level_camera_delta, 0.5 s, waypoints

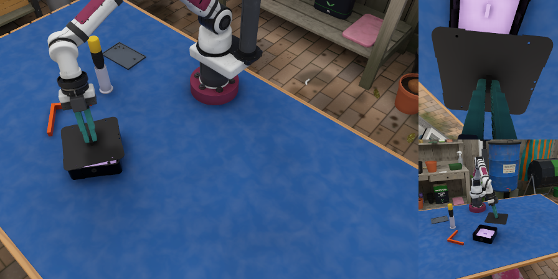R -311 778 663, 7 96 -26, 96 0 28, 7. Camera 961, 0 77 64, 100 0 0

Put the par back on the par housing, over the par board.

R434551580501511500493
